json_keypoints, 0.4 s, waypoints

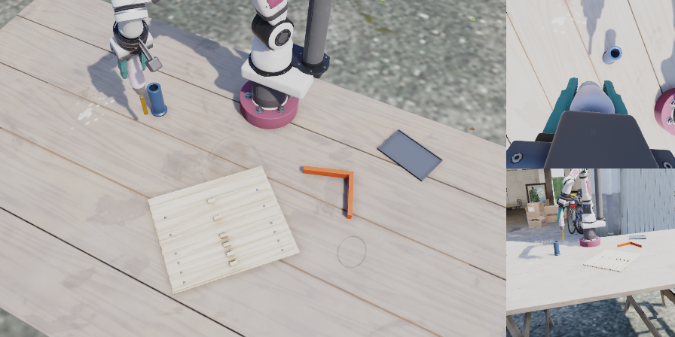R 255 -236 268, -16 -31 -94, -88 47 -1, 35. Camera 862 392 1091, -49 -25 -83, -46 89 0
{"arm": {"points": [274.4, -198.2, 380.4, 279.4, -248.6, 268.2, 230.7, -222.6, 267.9]}}

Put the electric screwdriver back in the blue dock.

{"arm": {"points": [179.3, -251.4, 373.4, 168.9, -299.2, 261.4, 133.9, -269.7, 261.4]}}
